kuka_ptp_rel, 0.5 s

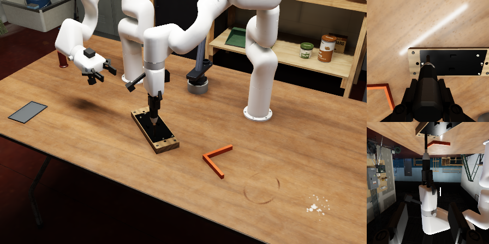R joints -10 -8 -10 151 73 86 37, 406 -212 229, 17 96 -21, -99 17 0, 60. L joints 49 3 -13 119 0 55 0, 454 45 201, 5 -3 -100, -59 -81 0, 30. Camera 1548 773 1049, -71 -39 -58, -48 88 0

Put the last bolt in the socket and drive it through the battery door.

L: PTP_REL {A1 -0.05, A2 0.31, A3 -0.01, A4 -0.13, A5 0.09, A6 -0.17, A7 -0.11}
L: GRIP(0.0)
